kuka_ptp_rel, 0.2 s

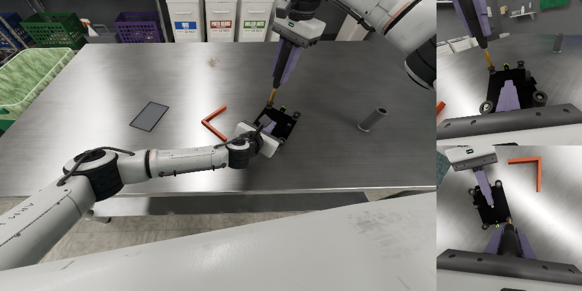R joints 92 34 -79 57 -96 101 -89, 598 -298 170, 1 0 -100, 93 37 1, 34. L joints 58 -3 -95 82 -3 -42 -108, 493 -269 44, 61 -68 -40, -75 -67 0, 0. Torso joints 293. Camera 139 -11 490, 55 -9 -83, -17 -99 0

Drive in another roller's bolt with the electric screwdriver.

R: PTP_REL {A1 -0.21, A2 0.06, A3 -0.04, A4 0.13, A5 -0.03, A6 -0.20, A7 0.06}
R: GRIP(24.5)
